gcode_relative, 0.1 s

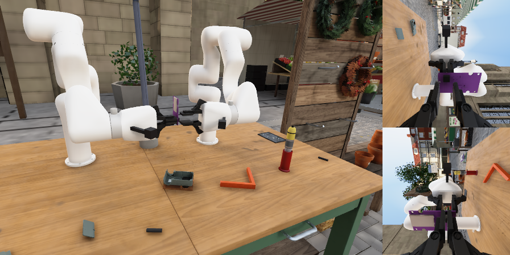R 434 -27 274, 0 100 0, 0 0 -100, 3. L 421 45 272, -4 -100 2, 1 2 100, 24. Camera 1054 -230 480, -86 39 -33, 41 91 3

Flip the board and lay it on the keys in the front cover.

T1 G91 G1 X0.0 Y0.0 Z0.0 A0.0 B0.0 C0.0 S0.0
T2 G91 G1 X0.3 Y-4.1 Z0.8
